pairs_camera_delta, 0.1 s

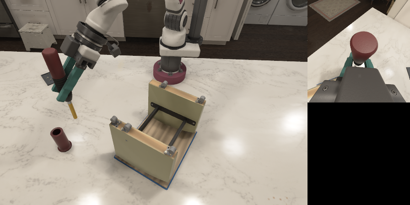R -231 -26 458, -57 78 25, -58 -60 54, 30. Camera 610, 4 -69 -72

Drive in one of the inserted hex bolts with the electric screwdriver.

position x=+41 y=-9 z=-19 rotation rx=+0.1 ry=-2.4 rz=-3.2 grip=-30
